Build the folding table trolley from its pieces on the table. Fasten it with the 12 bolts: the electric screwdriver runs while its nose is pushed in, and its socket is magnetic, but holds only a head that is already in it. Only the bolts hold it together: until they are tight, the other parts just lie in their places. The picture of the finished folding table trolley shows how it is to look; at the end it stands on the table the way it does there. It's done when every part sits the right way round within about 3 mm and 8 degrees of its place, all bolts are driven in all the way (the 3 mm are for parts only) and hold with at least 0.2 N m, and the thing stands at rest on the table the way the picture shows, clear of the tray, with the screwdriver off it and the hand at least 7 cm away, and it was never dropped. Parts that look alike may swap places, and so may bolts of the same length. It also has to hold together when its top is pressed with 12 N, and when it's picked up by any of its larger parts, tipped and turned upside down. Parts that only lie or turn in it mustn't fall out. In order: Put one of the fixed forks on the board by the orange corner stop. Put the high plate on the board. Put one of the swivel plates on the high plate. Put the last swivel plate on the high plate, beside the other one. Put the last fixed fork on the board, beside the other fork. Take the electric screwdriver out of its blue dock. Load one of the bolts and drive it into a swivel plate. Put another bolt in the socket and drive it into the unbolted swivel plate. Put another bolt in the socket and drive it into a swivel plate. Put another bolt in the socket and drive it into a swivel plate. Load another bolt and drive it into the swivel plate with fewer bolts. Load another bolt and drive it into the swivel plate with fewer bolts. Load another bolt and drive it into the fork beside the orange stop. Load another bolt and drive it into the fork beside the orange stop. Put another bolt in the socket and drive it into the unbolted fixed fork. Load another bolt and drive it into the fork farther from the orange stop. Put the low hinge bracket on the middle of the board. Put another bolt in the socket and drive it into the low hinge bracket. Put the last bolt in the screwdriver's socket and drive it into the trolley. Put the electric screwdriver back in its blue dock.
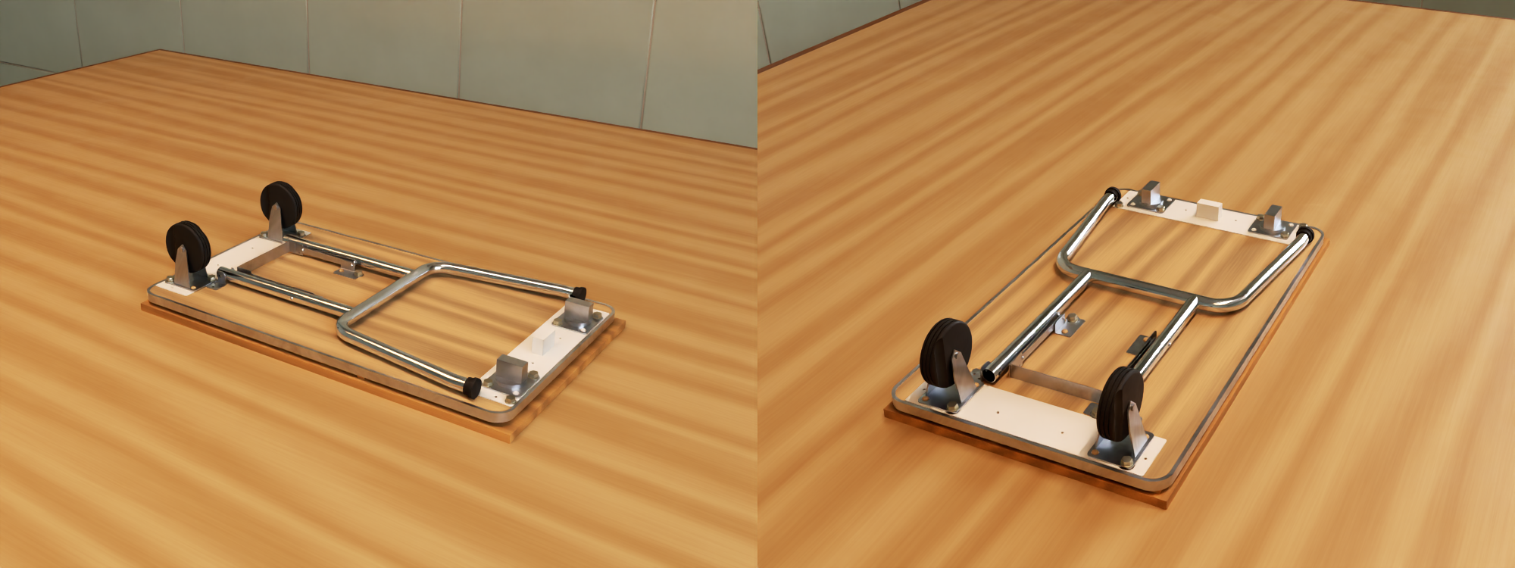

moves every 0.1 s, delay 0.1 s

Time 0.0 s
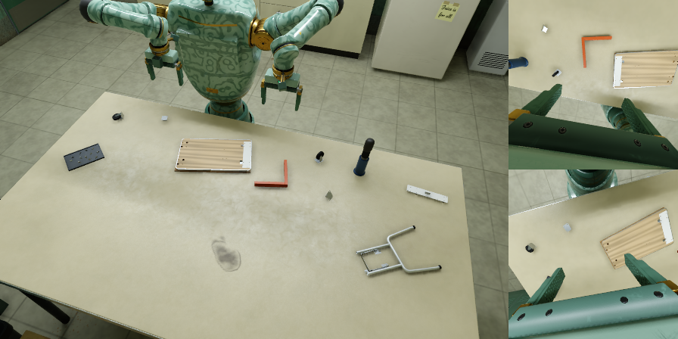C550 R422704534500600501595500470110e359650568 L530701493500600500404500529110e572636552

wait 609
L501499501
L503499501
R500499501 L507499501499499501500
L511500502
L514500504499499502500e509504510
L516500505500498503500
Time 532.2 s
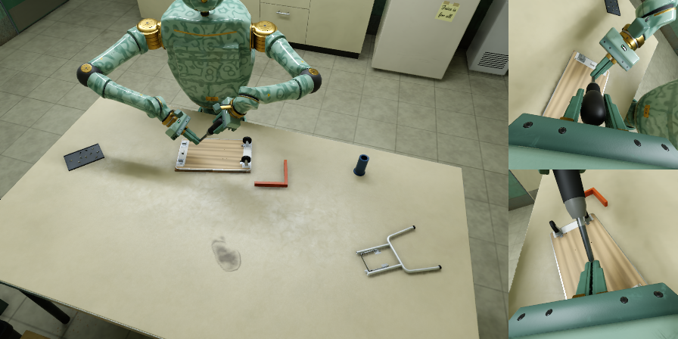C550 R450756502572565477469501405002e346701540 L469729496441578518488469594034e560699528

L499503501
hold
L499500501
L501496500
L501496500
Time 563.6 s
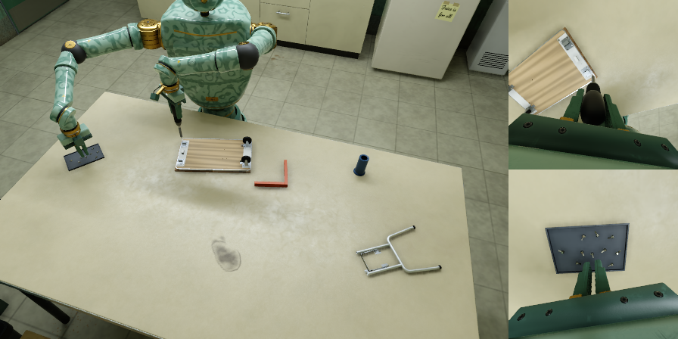C550 R331769496500600501575500566008e326692566 L428736521500600500432500573034e500668521

hold
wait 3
R501501501 L501500501
R501504501 L502503501
R500507501500501500500 L502506500
R500509501 L501507500
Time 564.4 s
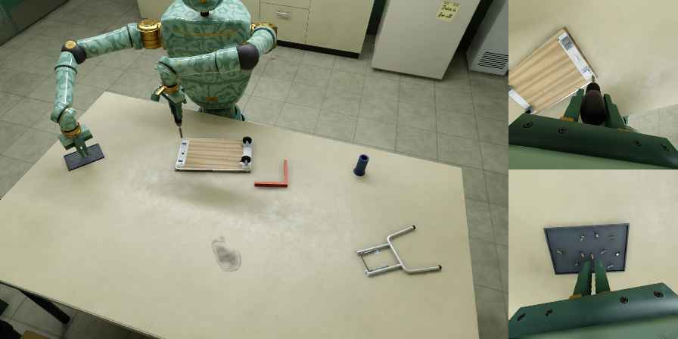C550 R331771496500600501575500566008e326692565 L428737521500600500432500573034e500668520

R501508501500501500500 L501506501
R501507501 L501504501
R500506501 L500502500
R499505500
R500503500 L500499500
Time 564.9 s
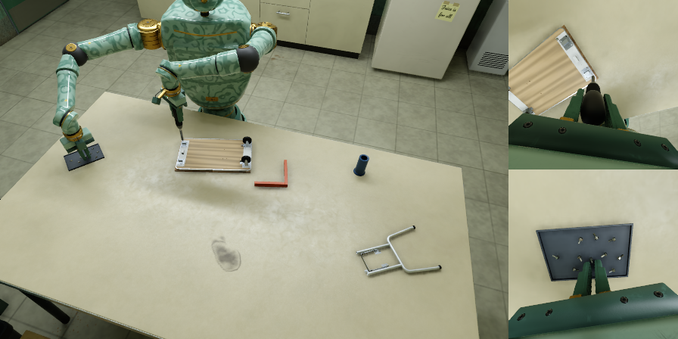C550 R331775496500600501576499565008e327694564 L428740521500600501432500573034e500670520

R501501501499500500497 L501499499
hold
L501500501
L500499502
L499498502
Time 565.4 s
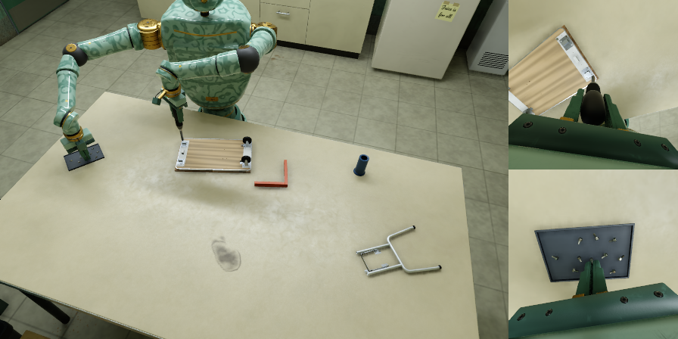C550 R331776496500600500576500565002e327694565 L428740521500600501432500573034e500671520

hold
L499499500
L500499499
L501500499
L501501500
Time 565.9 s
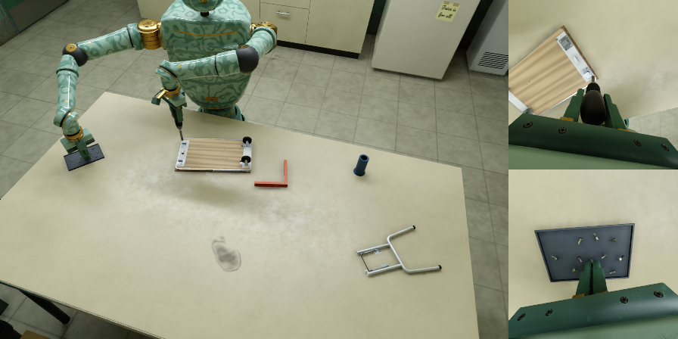C550 R331776496500600500576500565002e327694565 L428740521500600501432500574034e500670520

L501501501
hold
hold
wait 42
R500498500 L500499501
R500496500
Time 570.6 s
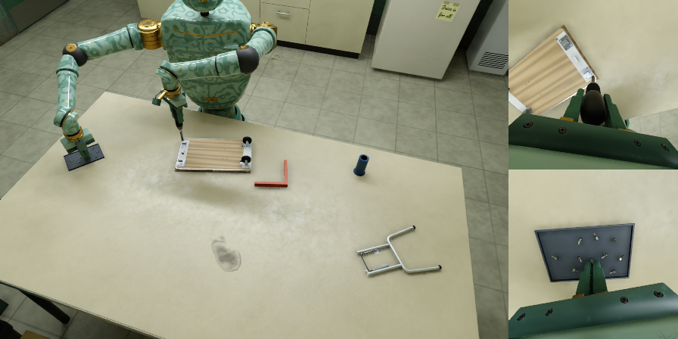C550 R331776496500600500576500565002e327694565 L428741521500600500432500573034e500671520

R501492500 L500500501
R503487500500498500500 L501501501
R506485500500495499500 L501502501
R510487500500491498500 L501503501
R515489500500488497500 L500504500
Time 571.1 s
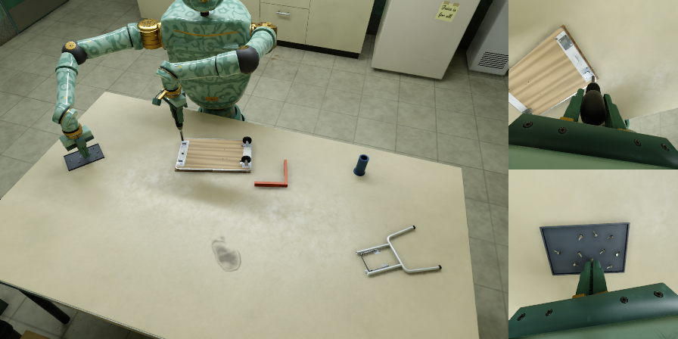C550 R332771496500600500574500567002e326693566 L428741521500600500432500573034e500671520

R517491500500485496500 L500504500
R519494500500483496500 L500504500
R519495499500482496500 L501505500
R519496499500482496500
R520496500500482496500
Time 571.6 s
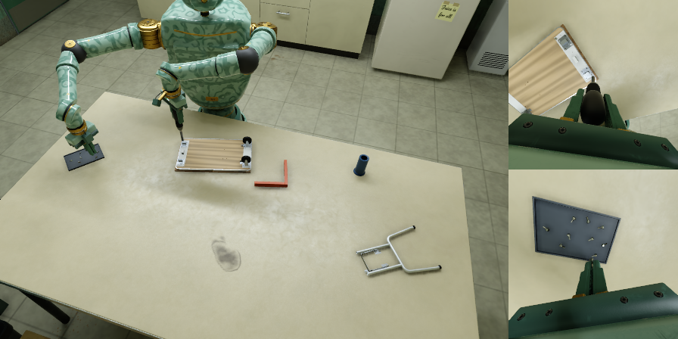C550 R341767496506600501552496585002e326691565 L428742521500600501432500574034e500672519

R520497501499483496500e502496496 L500504500
R520497500499483495500 L500505500
R520496499499482495500
R519497499498482495500 L500505500
R519496499498483495500
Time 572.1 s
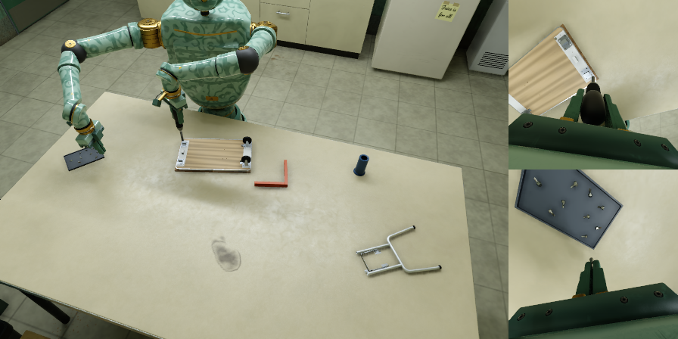C550 R352765496514599503520494598002e328690563 L428742521500600501432500574034e500672520

R520496501498483495500 L501506500
R520495501497482495500
R519496500497482495500
R519497499497483495500
R519497499497483495500
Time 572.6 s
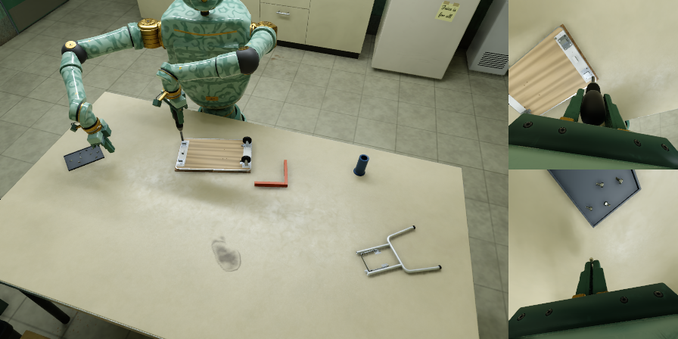C550 R363763497521598505486498599002e328690561 L428742521500600501432500574034e500672519

R519497499496483495500
R520497499496483495500
R520498499496483495500
R520498500495483495500
R520497501495483495500
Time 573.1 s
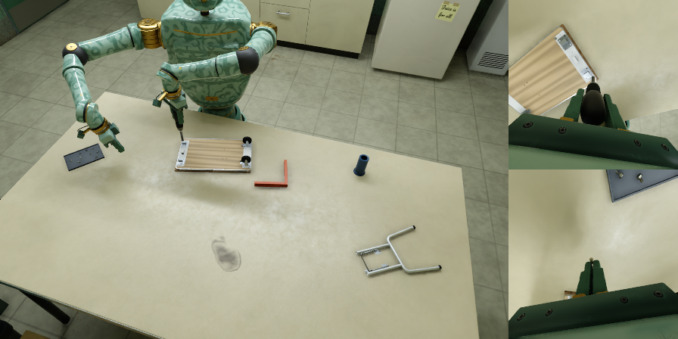C550 R373762496528596506456508589002e330691558 L428743521500600501432500573034e500672519

R520497500495484495500
R520498499495484495500
R520498499495483494500
R520498500494483494500
R520498500494484494500e504499494
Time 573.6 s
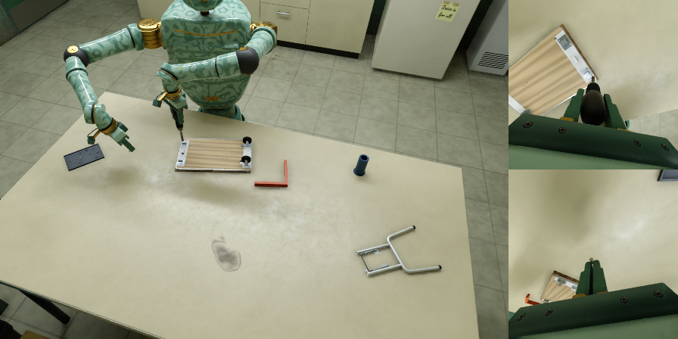C550 R384760496536593507432521570002e332692555 L428743521500600501432500574034e500672519

R519498499494484495500
R519497498493484495500 L501504500
R520498499493484494500
R520498500493484494500
R519498499493484494500
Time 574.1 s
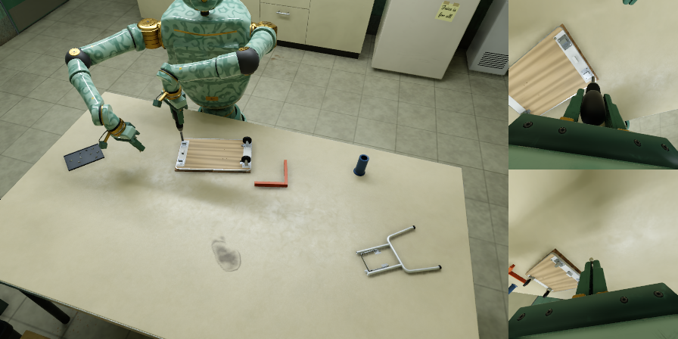C550 R394759496543590508417535543002e335693551 L428743521500600501432499573034e500672519

R518498499493485494500
R518498499492485494500
R519498499492485494500
R519498499492485494500
R519499499492485494500
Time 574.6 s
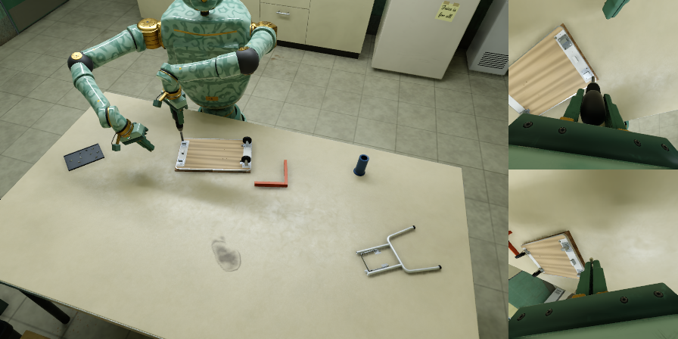C550 R404759496550586510414549512002e337695548 L428743521500600501431500573034e500672519

R519499499491485494500
R519499500491485494500
R519499500491486494500
R520499499491486494500
R519500499491486494500
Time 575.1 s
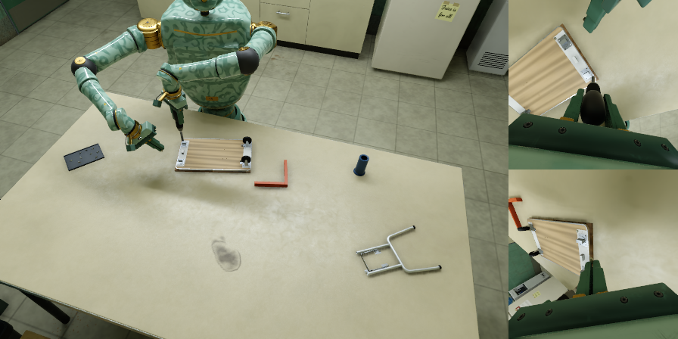C550 R415758496556582511421557479002e341698545 L428743521500600501432500573034e500672519

R519500500491486494500
R519499500490486494500
R520500500490486493500
R519500500490486493500
R519500500489487494500
